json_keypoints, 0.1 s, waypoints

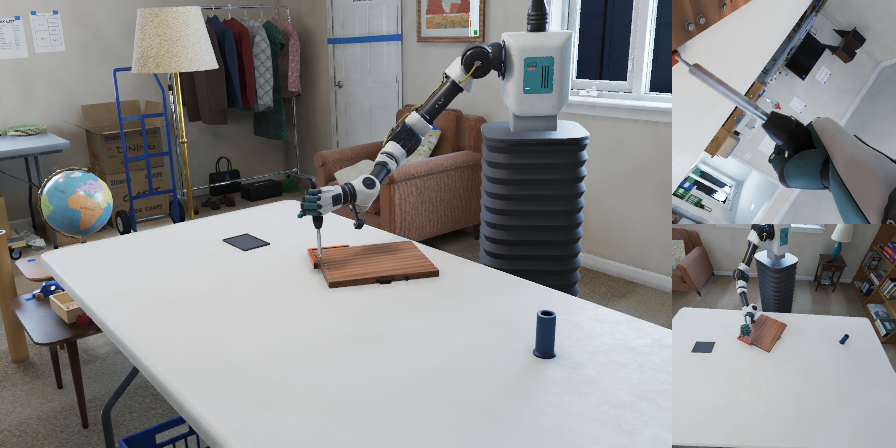R 406 -702 181, 3 -100 -5, 100 3 0, 0, tips 35 64 102, 20 38 68, 6 37 67, -9 34 62, -23 34 57. Base. Camera 2206 -254 692, -94 -17 -29, -17 98 -4
{"arm": {"points": [402.1, -581.9, 187.5, 396.1, -702.0, 181.5, 416.1, -701.4, 181.4], "thumb": [34.8, 63.8, 102.3], "index": [19.9, 37.8, 67.8], "middle": [5.7, 37.2, 67.4], "ring": [-9.4, 34.0, 62.0], "little": [-22.7, 33.9, 56.9]}, "base": [0.0, 0.0, 0.000]}

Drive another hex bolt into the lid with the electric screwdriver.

{"arm": {"points": [396.3, -576.5, 189.5, 389.9, -696.5, 181.9, 409.8, -695.9, 181.6], "thumb": [34.5, 64.8, 102.3], "index": [21.1, 46.8, 57.0], "middle": [6.0, 45.2, 57.3], "ring": [-9.5, 43.0, 52.9], "little": [-22.9, 42.9, 50.1]}, "base": [0.0, 0.1, 0.000]}
